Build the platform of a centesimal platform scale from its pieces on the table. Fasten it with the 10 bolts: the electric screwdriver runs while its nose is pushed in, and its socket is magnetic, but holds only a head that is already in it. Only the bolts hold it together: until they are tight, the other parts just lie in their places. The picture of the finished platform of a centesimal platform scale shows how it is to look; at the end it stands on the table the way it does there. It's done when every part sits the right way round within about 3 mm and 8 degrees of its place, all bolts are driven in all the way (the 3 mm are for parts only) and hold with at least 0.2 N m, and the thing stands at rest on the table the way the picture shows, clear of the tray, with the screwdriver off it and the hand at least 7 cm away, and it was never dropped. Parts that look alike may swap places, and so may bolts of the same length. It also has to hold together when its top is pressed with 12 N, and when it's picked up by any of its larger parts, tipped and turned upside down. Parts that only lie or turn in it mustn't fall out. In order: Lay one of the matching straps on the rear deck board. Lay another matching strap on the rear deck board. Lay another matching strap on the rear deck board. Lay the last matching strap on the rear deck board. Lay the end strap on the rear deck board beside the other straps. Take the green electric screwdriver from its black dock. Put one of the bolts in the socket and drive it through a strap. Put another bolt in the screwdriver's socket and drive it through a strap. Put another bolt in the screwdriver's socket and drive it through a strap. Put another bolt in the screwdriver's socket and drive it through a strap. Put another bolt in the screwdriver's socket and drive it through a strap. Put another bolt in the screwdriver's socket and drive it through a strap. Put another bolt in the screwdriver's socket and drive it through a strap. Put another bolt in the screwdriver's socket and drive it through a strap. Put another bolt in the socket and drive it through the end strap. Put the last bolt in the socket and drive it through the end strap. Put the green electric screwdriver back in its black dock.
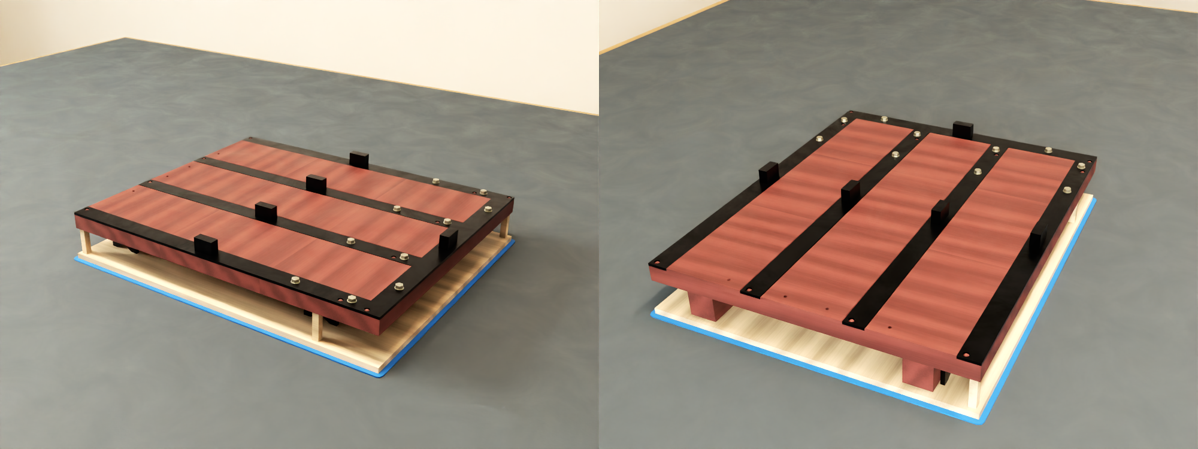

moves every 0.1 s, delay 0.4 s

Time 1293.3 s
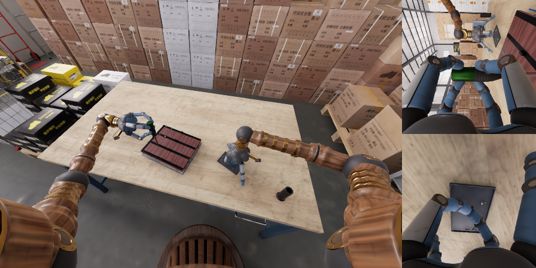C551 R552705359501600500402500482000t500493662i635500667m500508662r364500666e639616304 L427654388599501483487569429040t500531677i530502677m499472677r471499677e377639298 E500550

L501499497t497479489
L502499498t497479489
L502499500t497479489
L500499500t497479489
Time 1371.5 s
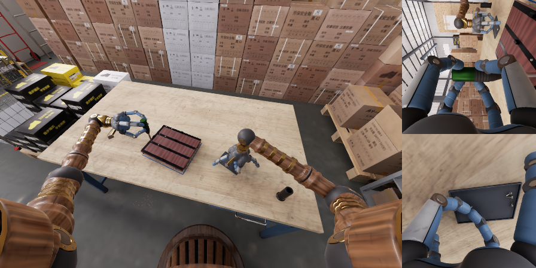C551 R553706356500600500508500600000t500491663i634500667m500510663r366500667e631642286 L417654394600501491493569428039t500531676i530502677m499472677r472499677e373634300 E500550

R500501499 Lt497480489
Rt500501499m500498499 Lt497480489
Rt500499500m500501500 Lt497480489
Lt497480489
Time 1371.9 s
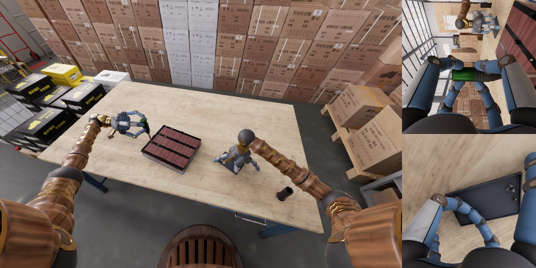C551 R554708356500600499522500598000t500491663i634500667m500510663r366500667e628646284 L417654394600501491493569428039t500531676i530502677m499472677r472499677e373634300 E500550

Rt500498500m500502500 Lt497480489
Rt500496500i503500498m500504500r497500498 Lt497480489
Rt500496500i507500495m500504500r493500495 Lt497480489
Rt500497500i509500493r491500494 Lt497480489
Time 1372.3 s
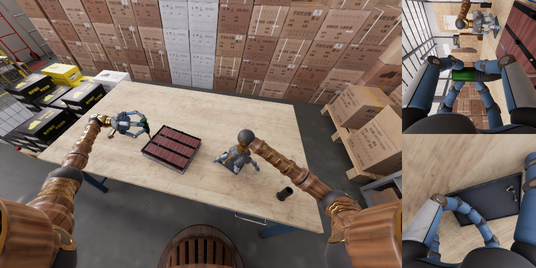C551 R554708356500600500521500598000t500490663i634500667m500510663r366500667e628646284 L417654394600501491493569428039t500531676i530502677m499472677r472499677e373633300 E500550

Ri507500494r492500494 Lt497480489
Ri505500496r495500496 Lt497480489
Ri503500497r498500498 Lt497480489
R501496499r496500497 Lt497480489
